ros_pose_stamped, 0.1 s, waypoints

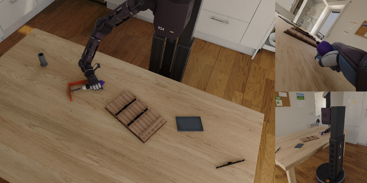R 410 -275 1, 23 53 -82, 59 60 55, 0, tips 30 51 88, 16 29 64, 5 27 62, -7 24 58, -18 24 54. Base. Camera 1189 276 1208, -58 -22 -79, -43 90 6
pose: {position: {x: 0.4096, y: -0.2746, z: 0.0005}, orientation: {x: 0.335, y: 0.893, z: 0.300, w: 0.017}}
gripper: {position: 0.0000}
thumb: {thumb_x: 0.0301, thumb_y: 0.0510, thumb_z: 0.0876}
index: {index_x: 0.0164, index_y: 0.0290, index_z: 0.0637}
middle: {middle_x: 0.0048, middle_y: 0.0266, middle_z: 0.0619}
ring: {ring_x: -0.0073, ring_y: 0.0236, ring_z: 0.0583}
little: {little_x: -0.0178, little_y: 0.0242, little_z: 0.0542}
base: {forward: 0.0000, left: 0.0000, turn_left: 0.000}

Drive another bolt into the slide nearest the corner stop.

pose: {position: {x: 0.4096, y: -0.2752, z: 0.0009}, orientation: {x: 0.337, y: 0.891, z: 0.304, w: 0.015}}
thumb: {thumb_x: 0.0280, thumb_y: 0.0621, thumb_z: 0.0816}
index: {index_x: 0.0167, index_y: 0.0380, index_z: 0.0428}
middle: {middle_x: 0.0051, middle_y: 0.0387, middle_z: 0.0480}
ring: {ring_x: -0.0085, ring_y: 0.0354, ring_z: 0.0441}
little: {little_x: -0.0169, little_y: 0.0339, little_z: 0.0402}
